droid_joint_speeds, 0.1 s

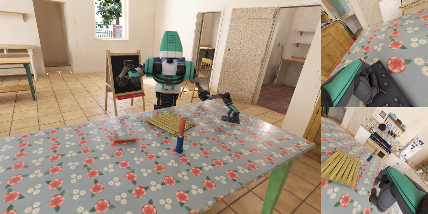R joints 53 54 -11 113 75 -79 -1, 552 -241 1009, 21 15 -97, 79 55 25, 1, tips 18 35 106, 18 59 108, 6 44 74, -10 40 66, -21 39 59. L joints 15 32 27 98 11 -78 48, 491 579 757, 20 -9 -98, -41 -91 0, 0, tips 18 -40 105, 20 -53 106, 7 -45 63, -11 -43 56, -22 -41 51. Torso joints 169. Base. Camera 1931 0 1424, -92 -3 -38, -6 100 6

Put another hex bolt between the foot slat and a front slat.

[-0.01, 0.00, 0.01, 0.00, 0.00, 0.00, 0.00, 0.98, 0.000, 0.000, 0.000, 0.000, 0.000, 0.000, 0.000, 0.000, 0.000, 0.000, 0.000, 0.000, 0.000, 0.000, 0.000, 0.01, 0.01, 0.00, 0.02, 0.01, -0.03, 0.00, 1.00, 0.000, 0.000, 0.000, 0.000, 0.000, 0.000, 0.000, 0.000, 0.000, 0.000, 0.000, 0.000, 0.000, 0.000, 0.000, 0.000, 0.000, 0.000, 0.00]
